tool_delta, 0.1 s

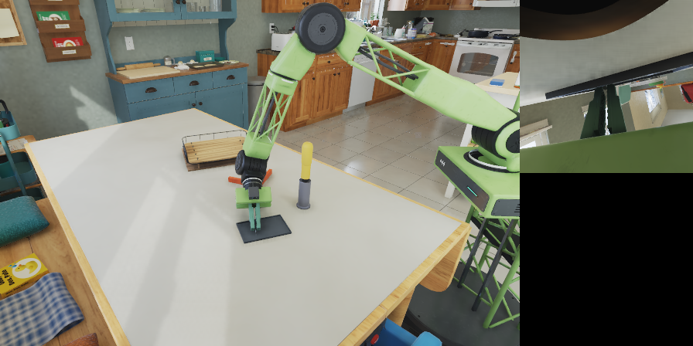R -15 590 749, 7 50 -86, 100 0 9, 6. Base. Camera 600, 0 47 89, 100 1 0

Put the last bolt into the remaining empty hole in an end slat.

R493500496500500500494 B500500500
